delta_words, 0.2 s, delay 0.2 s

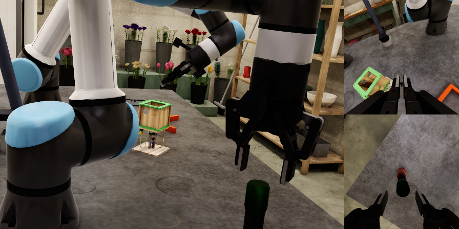R 154 208 551, 0 100 0, -83 0 55, 59. L 6 241 1314, -76 62 -21, -6 25 97, 6. Camera 439, 3 26 97, 100 -10 0

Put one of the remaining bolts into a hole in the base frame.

R right 0 tipaway 0 L right 34 up 14 near 89 tipaway 6 ccw 8 tipleft 13 close 6
